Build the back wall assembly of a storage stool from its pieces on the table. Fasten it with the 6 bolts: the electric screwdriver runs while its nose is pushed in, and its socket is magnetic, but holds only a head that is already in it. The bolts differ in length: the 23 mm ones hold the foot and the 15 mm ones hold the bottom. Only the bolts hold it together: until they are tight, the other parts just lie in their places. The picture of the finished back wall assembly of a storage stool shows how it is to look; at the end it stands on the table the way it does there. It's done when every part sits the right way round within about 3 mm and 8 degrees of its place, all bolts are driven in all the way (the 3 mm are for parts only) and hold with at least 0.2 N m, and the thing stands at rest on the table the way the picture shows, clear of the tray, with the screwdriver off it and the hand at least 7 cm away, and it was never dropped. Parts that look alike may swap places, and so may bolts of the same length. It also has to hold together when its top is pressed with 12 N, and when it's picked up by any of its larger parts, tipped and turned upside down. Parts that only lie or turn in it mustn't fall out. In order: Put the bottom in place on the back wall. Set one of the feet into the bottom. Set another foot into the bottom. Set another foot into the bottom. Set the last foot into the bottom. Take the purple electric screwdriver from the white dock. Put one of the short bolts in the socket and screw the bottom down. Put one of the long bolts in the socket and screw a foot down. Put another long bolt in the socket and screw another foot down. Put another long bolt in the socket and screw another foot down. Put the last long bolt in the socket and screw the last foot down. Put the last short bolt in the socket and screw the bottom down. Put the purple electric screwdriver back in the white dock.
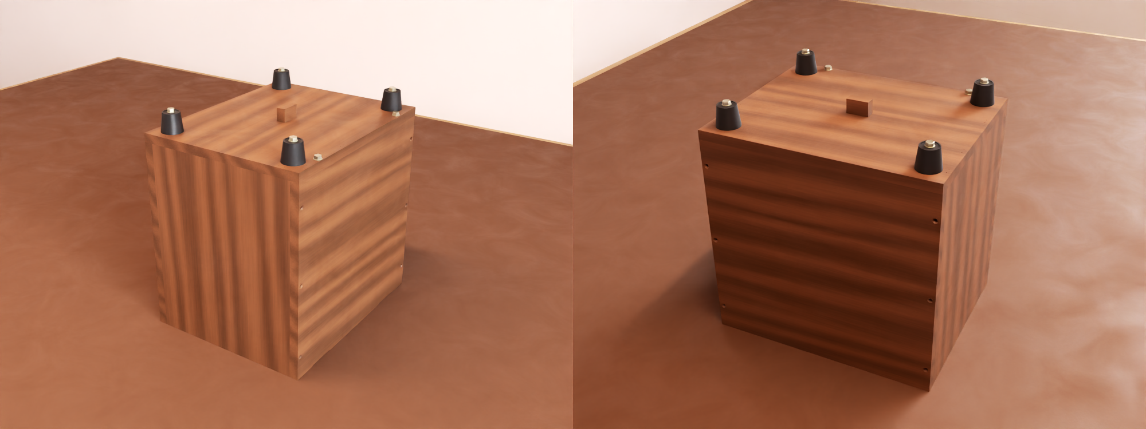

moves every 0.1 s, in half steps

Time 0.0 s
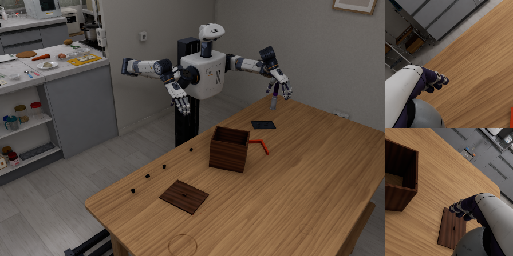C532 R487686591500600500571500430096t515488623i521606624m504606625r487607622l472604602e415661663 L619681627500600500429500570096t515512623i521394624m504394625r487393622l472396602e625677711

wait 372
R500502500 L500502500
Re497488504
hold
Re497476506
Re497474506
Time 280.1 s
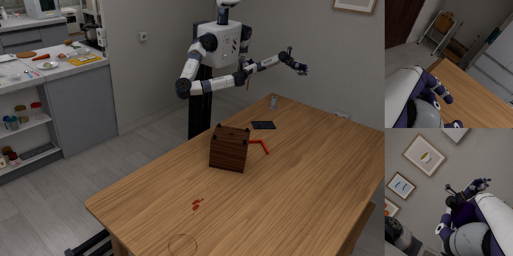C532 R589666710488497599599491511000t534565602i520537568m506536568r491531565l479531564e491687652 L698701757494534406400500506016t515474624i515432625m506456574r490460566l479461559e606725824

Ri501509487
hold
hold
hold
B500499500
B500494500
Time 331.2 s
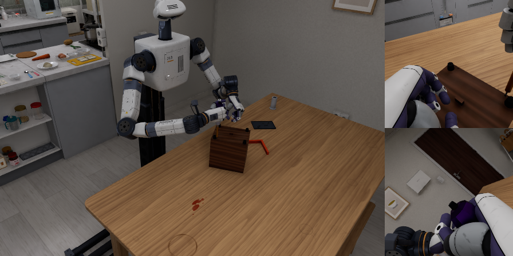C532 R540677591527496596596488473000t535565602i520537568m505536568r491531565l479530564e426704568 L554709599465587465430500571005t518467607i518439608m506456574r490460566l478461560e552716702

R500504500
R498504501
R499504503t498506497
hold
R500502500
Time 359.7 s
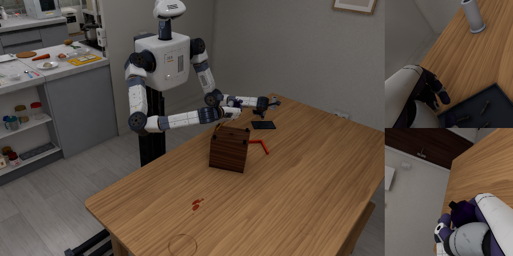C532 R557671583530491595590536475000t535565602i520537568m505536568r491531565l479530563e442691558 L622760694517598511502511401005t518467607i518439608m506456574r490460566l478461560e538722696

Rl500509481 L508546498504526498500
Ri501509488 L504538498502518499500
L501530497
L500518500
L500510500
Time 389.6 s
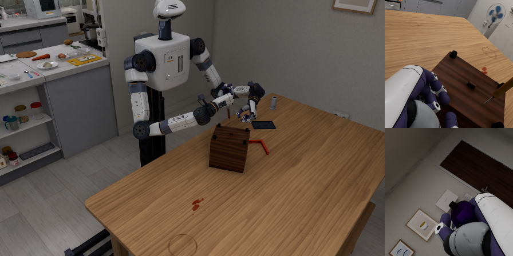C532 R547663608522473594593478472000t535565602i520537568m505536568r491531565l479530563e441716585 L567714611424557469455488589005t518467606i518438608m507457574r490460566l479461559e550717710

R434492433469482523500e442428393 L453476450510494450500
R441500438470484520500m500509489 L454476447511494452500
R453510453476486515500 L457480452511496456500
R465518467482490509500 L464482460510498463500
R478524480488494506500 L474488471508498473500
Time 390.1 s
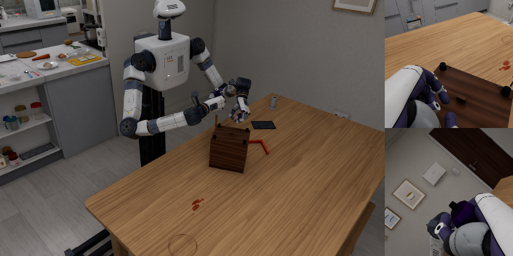C532 R535666596513494599598487486000t535565602i520537568m506536568r491531565l479530563e429703567 L558710600451583473450499587005t518467606i518438608m507457574r490460566l479461559e553715703

R491524491 L483492480506498481500
R499522498 L491496491503500489500
R501516502 L496498497
R501510502
hold
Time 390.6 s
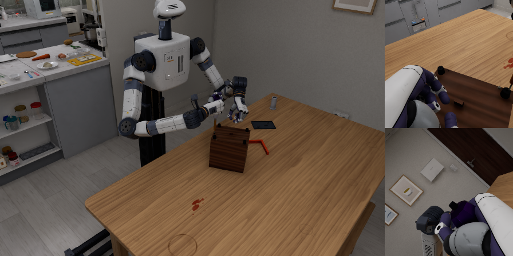C532 R534670596513496599598488487000t535565602i520537568m506536568r491531565l479530563e428704568 L557709598457587475450500586005t518467606i518438608m507457574r490460566l479461559e554714699

R500500500
hold
hold
Ri501509489
hold
Rt498504498
hold
Rr498512487l500509482
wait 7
Rt499505497m499510490
R502502499l499509483
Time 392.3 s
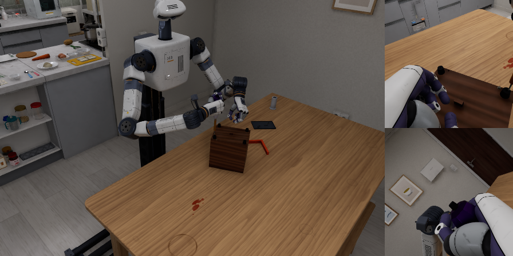C532 R534670595513496599598488487000t535565602i520537568m505536568r491531565l479530563e428704568 L557709598457587475450500586005t518467606i518438608m507457574r490460566l479461559e554714699

R504504498
R504504498
R502502499
R502502499m500510490r499512487
R500504500
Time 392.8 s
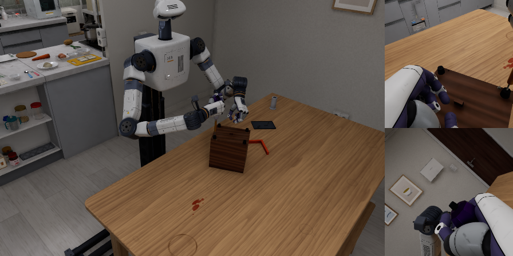C532 R535671595513496599598488487000t535565602i520538568m505536568r491531565l479530563e429704568 L557709598457587475450500586005t518467606i518438608m507457574r490460566l479461559e554714699

hold
R500502500
R500502500
R500504500
hold
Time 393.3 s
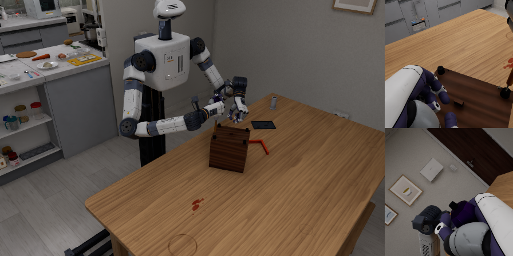C532 R535672595513496599598488487000t535565602i520538568m505536568r491531565l479530563e429704568 L557709598457587475450500586005t518467606i518438608m507457574r490460566l479461559e554714699

R500498500
Ri501509488l500509483
hold
Rm500509489
hold
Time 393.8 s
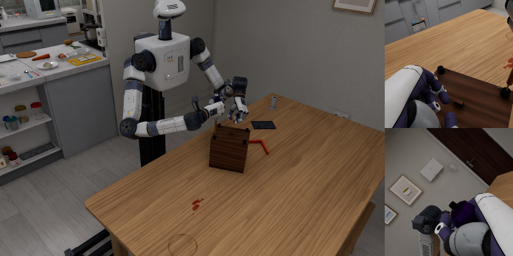C532 R535672595513496599598488487000t535565602i520538568m505536568r491531565l479530563e429704568 L557709598457587475450500586005t518467606i518438608m507457574r490460566l479461559e554714699

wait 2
R500500500t498504497
hold
R501502502
R499502503l499509483
R498504501
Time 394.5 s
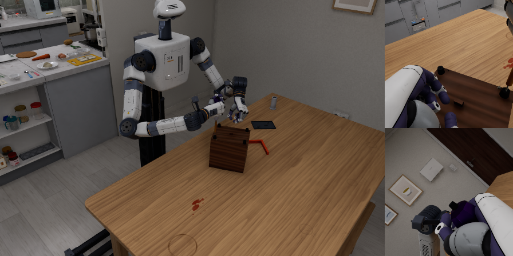C532 R535673595513496599598488487000t535566602i520538568m505536568r491531565l479530563e429705568 L557709598457587475450500586005t518467606i518438608m507457574r490460566l479461559e554714699

R500504500
R500506500
R498508501i502509488
R498510501
R498508501
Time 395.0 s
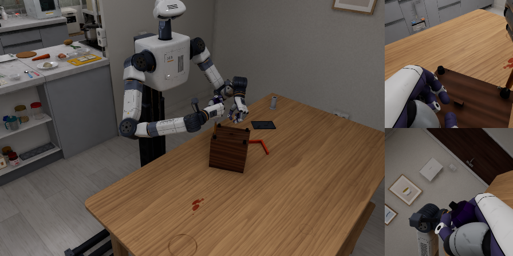C532 R535674595513496599598488487000t535565602i520537568m505536568r491531565l479530563e428705569 L557709598457587475450500586005t518467606i518438608m507457574r490460566l479461559e554714699

R499506503
hold
R501502502
R500502500
hold
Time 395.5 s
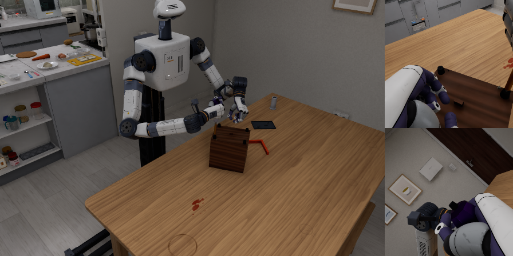C532 R535676595513496599598488487000t535565602i520537568m505536568r491531565l479530563e428706570 L557709598457587475450500586005t518467606i518438608m507457574r490460566l479461559e554714699

R498502501t499504498
R498504501m500510490
R500504500i501509488
R500498500
hold
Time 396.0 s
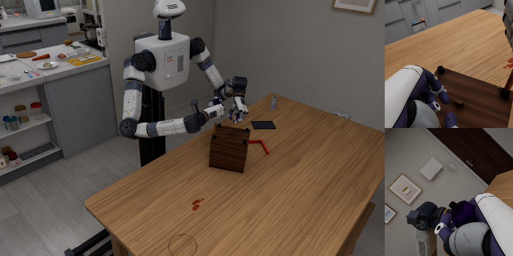C532 R535676595513497599598487487000t535565602i520537568m506536568r491531565l479530563e428706570 L557709598457587475450500586005t518467606i518438608m507457574r490460566l479461559e554714699

hold
hold
hold
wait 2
Rl500509483
hold
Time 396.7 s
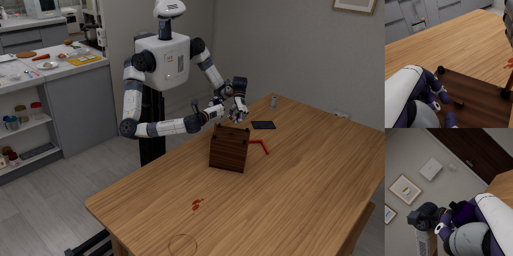C532 R535676595513496599598488487000t535565602i520537568m506536568r491531565l479530563e428706570 L557709598457587475450500586005t518467606i518438608m507457574r490460566l479461559e554714699

hold
hold
Rr498512487
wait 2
Rl499509483
Rt499504497
hold
R500500500
R497500499
R497502499
R496502500
R497500499
R501500497m499509489
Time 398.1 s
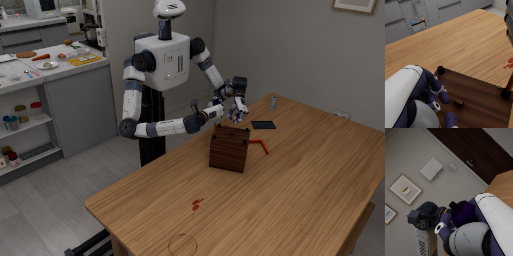C532 R534676595513496599598487487000t535565601i520537568m506536568r491531565l479530563e428706570 L557709598457587475450500586005t518467606i518438608m507457574r490460566l479461559e554714699

R504500498t498504498
R504500500
R504498503
R501498502
R498498501
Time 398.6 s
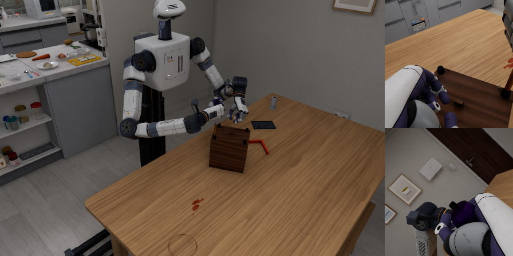C532 R535676595513496599598488487000t535565602i520537568m505536568r491531565l479530563e428706570 L557709598457587475450500586005t518467606i518438608m507457574r490460566l479461559e554714699

R497498499m500510489
hold
hold
Ri501509489
hold
hold
Rr499512487
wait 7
Rm500510490
hold
hold
hold
hold
hold
hold
Rl500509483
hold
hold
hold
hold
hold
hold
Rt499504497
hold
R500502500m500509489
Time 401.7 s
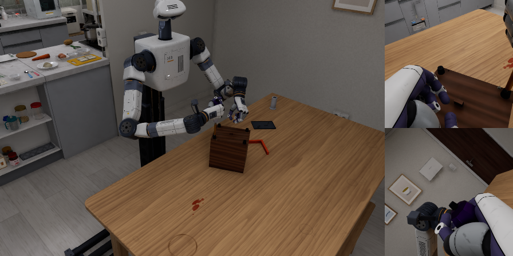C532 R534676595513496599598488487000t535565601i520538568m505536568r491531565l479530563e428706570 L557709598457587475450500586005t518467606i518438608m507457574r490460566l479461559e554714699

R500506500
R500510500
R500512500t499504498
Rl499509483
hold
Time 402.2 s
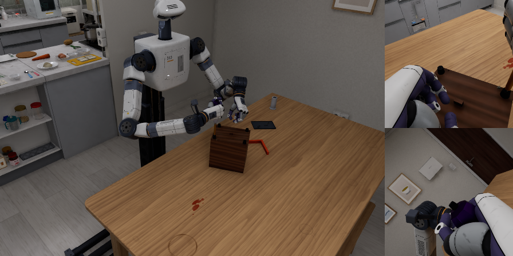C532 R534677595513497599598487487000t535565602i520538568m506536568r491531565l479530563e428706570 L556709598457587475450500586005t518467606i518438608m507457574r490460566l479461559e554714699

hold
R501508497
hold
hold
hold
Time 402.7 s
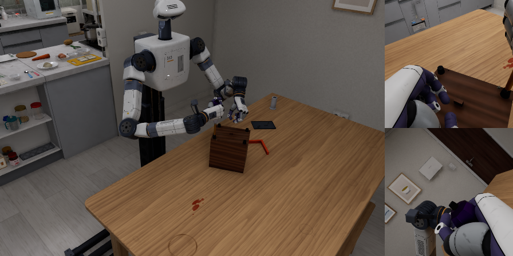C532 R534677595513497599598487487000t535565602i520537568m506536568r491531565l479530563e428706570 L556709598457587475450500586005t518467606i518438608m507457574r490460566l479461559e554714699

hold
hold
Re514522527
R503508496i502509488
hold
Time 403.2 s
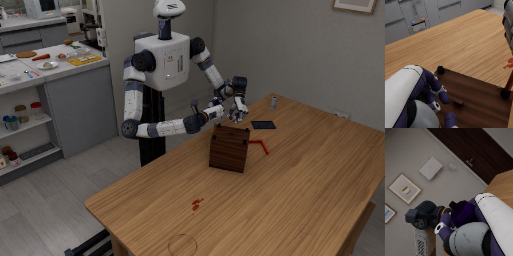C532 R534677595513497599598487487000t536565602i520537568m506536568r491531565l479530563e430709573 L556709598457587475450500586005t518467606i518438608m507457574r490460566l479461559e554714699

R501508497
R500510496r498512488
hold
Rt498504498
Ri501509488
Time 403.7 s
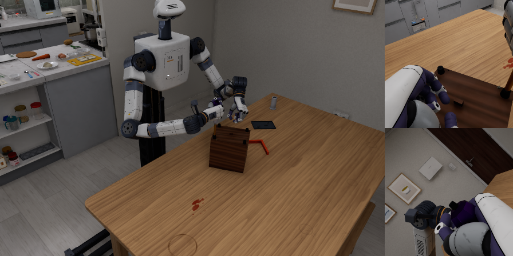C532 R534678595513497599598487487000t536565602i520537568m506536568r491531565l479530563e430709573 L556709598457587475450500586005t518467606i518438608m507457574r490460566l479461559e554714699

hold
Rm499510490
R501510497
hold
hold
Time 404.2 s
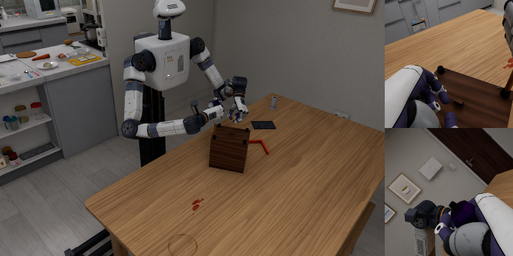C532 R534678595513497599598487487000t535565602i520537568m505536568r491531565l479530563e429709573 L556709598457587475450500586005t518467606i518438608m507457574r490460566l479461559e554714699

hold
hold
hold
Ri501509489
Rr498512487
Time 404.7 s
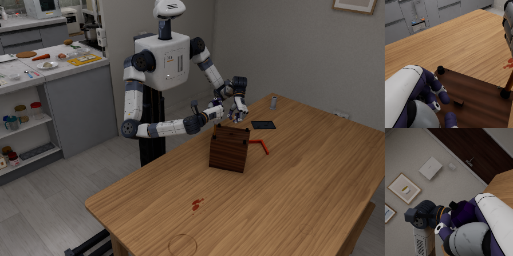C532 R534678595513497599598487487000t535565602i520537568m505536568r491531565l479530563e429709573 L556709598457587475450500586005t518467606i518438608m507457574r490460566l479461559e554714699

R503510496m500510490
hold
hold
hold
hold
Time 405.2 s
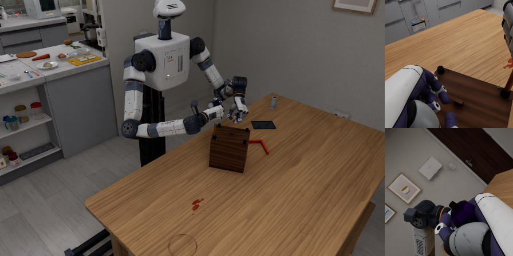C532 R534678595513497599598487487000t535565602i520537568m506536568r491531565l479530563e430709574 L556709598457587475450500586005t518467606i518438608m507457574r490460566l479461559e554714699

Rt499505497
hold
Rl500509483
hold
R501510497
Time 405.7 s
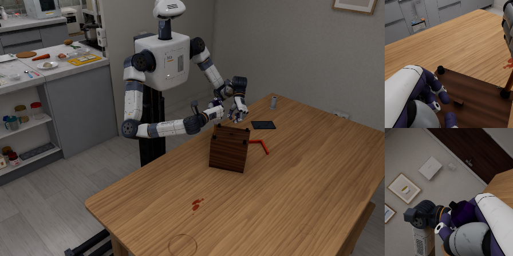C532 R534678595513497599598487487000t536565602i520538568m506536568r491531565l480530563e430709574 L556709598457587475450500586005t518467606i518438608m507457574r490460566l479461559e554714699

hold
Rr499512487
hold
Rt498505497
Rl499509483
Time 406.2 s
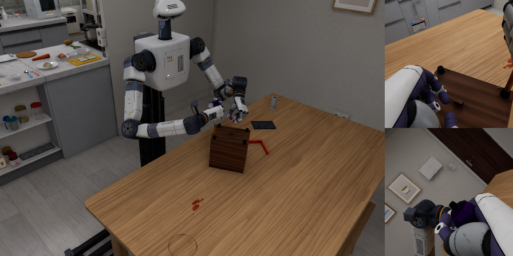C532 R534678595513497599598487487000t535565602i520538568m506536568r491531565l480530563e430709574 L556709598457587475450500586005t518467606i518438608m507457574r490460566l479461559e554714699

hold
Ri500509488
Rm500509489
L505502504
R500510496 L510506511
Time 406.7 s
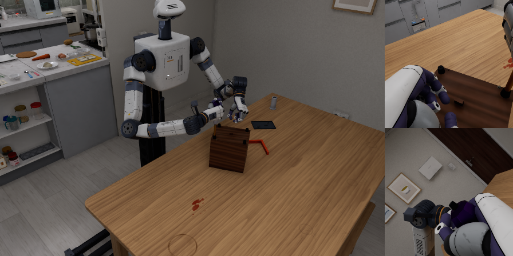C532 R534678595513497599598487487000t535565602i519538568m506536568r491531565l479530563e430709574 L557709599457587475450500586005t518467606i518438608m507457574r490460566l479461559e554714700

L522512525501502497500
L533518537502502495500
R503508496i501509489 L545524551503502494500
Rt499504497 L553528563503504494500
Rr498512487 L561532570503504494500
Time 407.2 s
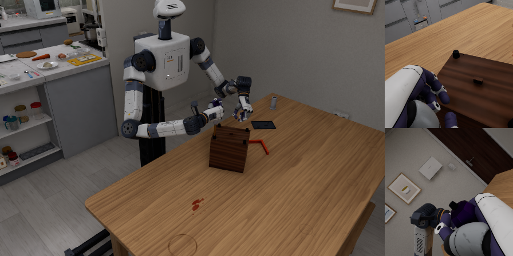C532 R534679595513497599598487487000t535565602i520538568m506536568r491531565l479530563e430709574 L567715611461589477452501588005t518467606i518438608m507457574r490460566l479461559e556713711

L564534575503504492500
R501510497 L565534577503504492500
Rm499510490 L568532578503504492500
Ri502509488 L568534578504504491500
L569534577504504491500e500484561
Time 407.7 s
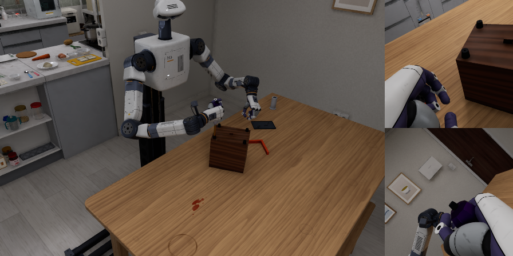C532 R534679595513497599598487487000t535565602i520537568m505536568r491531565l479530563e429709574 L583723631466592481455502589005t518467606i518438608m507457574r490460566l479461559e557709730

L568536575504504491500
L566536574503504492500
L566534574503504492500
L568532575503504492500
L569532577504504491500
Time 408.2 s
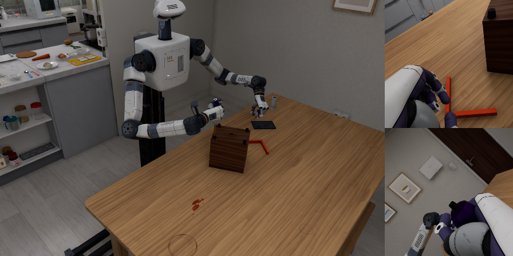C532 R534679596512497599598487488000t535565602i520537568m505536568r491531564l479530563e430709574 L600731650472595484458503591005t518467606i518438608m507457574r490460566l479461559e557704742

R502510495501500502500t498504498i501509489 L566532578504504491500
Rr498512488 L562532576503504492500
L564532575503504492500
L564534575503504492500
L565532577504504491500
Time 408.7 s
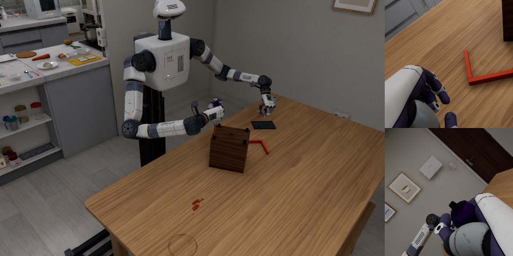C532 R534679595512497599598487488000t535565602i520537568m505536568r491531565l479530563e430709574 L614738667478597487462504592005t518467606i518438608m507457574r490460566l479461559e557700750

L565532577504504491500
L563534573503504492500
L555538562503504492500
L545544551501502493500
Rm500510489 L530544536502502495500
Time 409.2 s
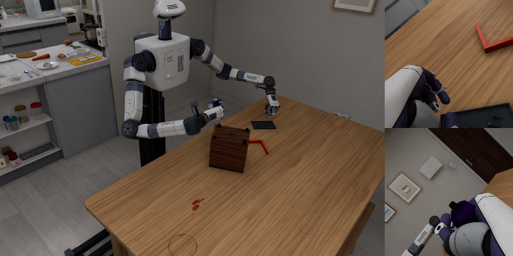C532 R534679595512497599598487488000t535565602i520537568m505536568r491531565l479530563e430709574 L629748685484598488465505594005t518467606i518438608m507457574r490460566l479461559e559698750

L520542521
Rr499512488 L509534509
L504526503
L502516499
hold
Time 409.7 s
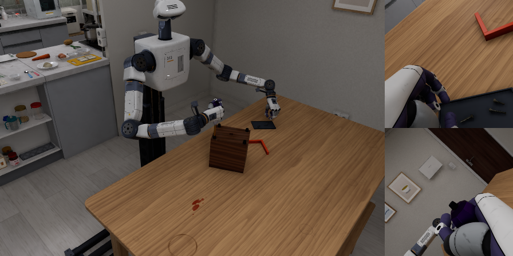C532 R534679595512497599598487488000t535565602i520537568m506536568r491531565l479530563e430709574 L631755688485598489466505594005t518467606i518438608m507457574r490460566l479461559e559699747

hold
hold
hold
hold
hold
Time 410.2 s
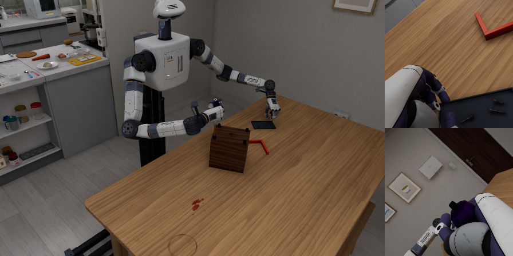C532 R534679595512497599598487488000t535565602i520537568m506536568r491531565l479530563e430709574 L631755688485598489466505594005t518467606i518438608m507457574r490460566l479461559e559700747

hold
hold
R503506496r498512487
R504502495502500504500
R508498494503500505500
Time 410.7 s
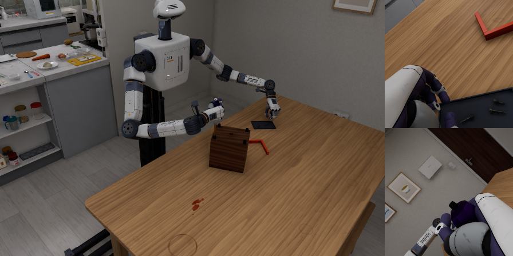C532 R535678595512497599599488488000t535565602i520537568m506536568r491531565l479530563e430709573 L631755688485598489466505594005t518467606i518438608m507457574r490460566l479461559e559700747

R513500491505500509500
R517502489506500511500t499504497
R519502490505500513500 L500500500
R523502488506500515500m500510490
R525504487507502519500
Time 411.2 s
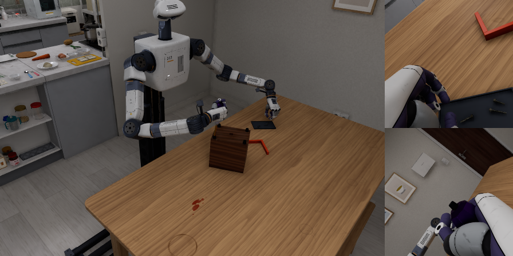C532 R538678594512494599599498488000t535565601i520537568m506536568r491531565l479530563e433707571 L631755688485598489466505594005t518467606i518438608m507457574r490460566l479461559e559699747

R527504486507502519500
R525504487507500519500
R525504487507500519500
R527506486507500519500
R526506489507500519500
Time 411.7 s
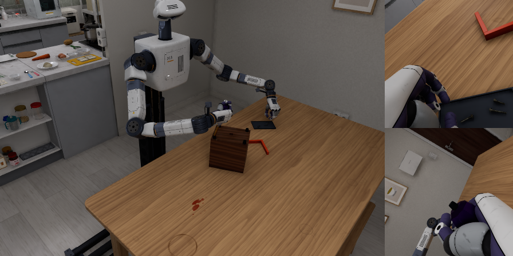C532 R545678591514489598598514488000t535565601i520537568m506536568r491531565l479530563e437703568 L631755688485598489465505594005t518467606i518438608m507457574r490460566l479461559e559699747

R526508489507500519500
R524508490507500519500i500509489
R521508489507500517500
R518508491506500515500
R514506493505500513500i501509489
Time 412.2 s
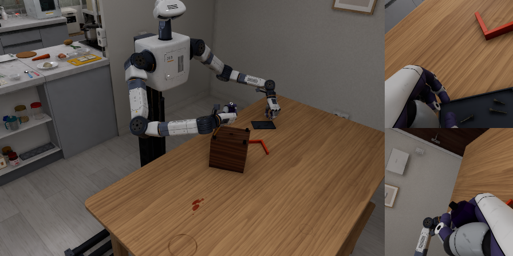C532 R551680588516485598595531489000t535565601i519537568m506536568r491531565l479530563e442700565 L631755688485598489465505594005t518467606i518438608m507457574r490460566l479461559e559699747

R510502493503500510500t499504498
R506498495
R501490497501502502500
R499484498m499510489
R497476499l499509483e499486489
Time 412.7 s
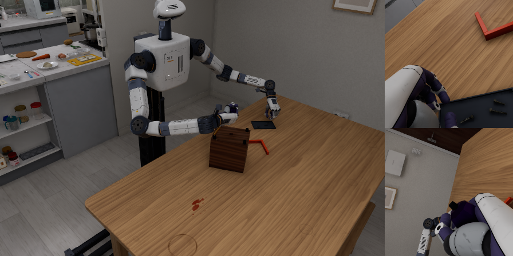C532 R552678587517483597593534489000t535565602i520538568m505536568r491531565l479530563e443699565 L631755687485598489466505594005t518467606i518438608m507457574r490460566l479461559e559700747

R500462500t498504498
R500448500
R498438501
R498438501i502509489r499512488
R498460501
